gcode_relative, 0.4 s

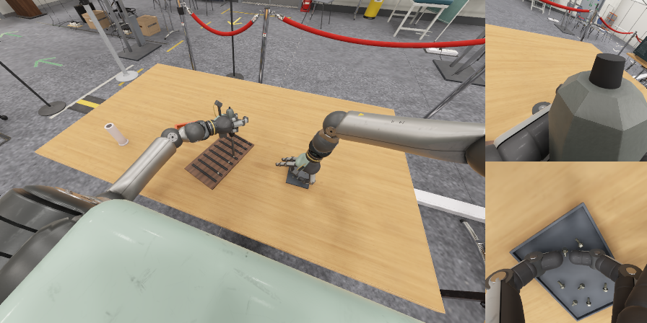R 535 -78 4, -9 10 -99, 46 89 5, 6, tips 0 -13 129, 23 103 129, 0 11 131, -23 102 129. L 653 210 158, 78 -60 -16, -54 -78 31, 0, tips 0 -3 138, 23 33 50, 0 16 77, -23 33 49. Base. Head 20 55. Camera 123 27 635, 54 20 -82, 35 -94 0

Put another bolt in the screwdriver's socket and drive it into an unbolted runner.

T1 G91 G1 X0.0 Y0.0 Z0.0 A0.0 B0.0 C0.0 S6.4
T2 G91 G1 X1.0 Y1.9 Z-8.4 A-0.4 B0.1 C0.5 S0.0
